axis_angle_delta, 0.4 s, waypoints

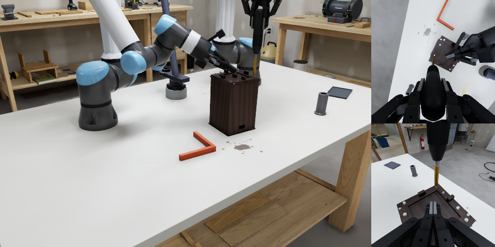R 390 -40 229, 57 63 -52, 74 -67 0, 0. L 451 18 392, 0 -1 -100, -94 -34 0, 33. Camera 1212 -871 544, -72 55 -42, 61 79 0

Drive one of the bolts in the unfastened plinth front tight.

right position: 0.0 0.0 -0.3; rotation: -0.66 0.75 0.05 0.5
left position: 0.1 0.1 -0.4; gripper: 2.3
